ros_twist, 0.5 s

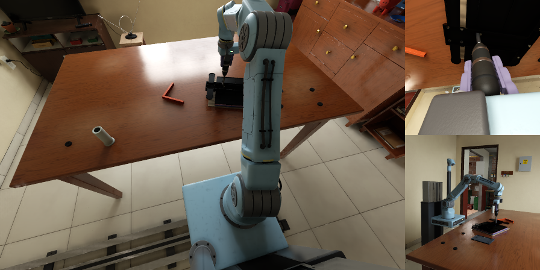R 664 -99 182, 1 0 -100, 0 -100 0, 33. Base. Camera 7 168 624, 52 -13 -84, -24 -97 0

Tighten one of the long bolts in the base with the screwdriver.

twist: {linear: {x: 0.000, y: 0.000, z: 0.000}, angular: {x: 0.00, y: 0.00, z: 0.00}}
gripper: {position: 0.000}
cmd_vel: {linear: {x: 0.000, y: 0.000}, angular: {z: 0.000}}
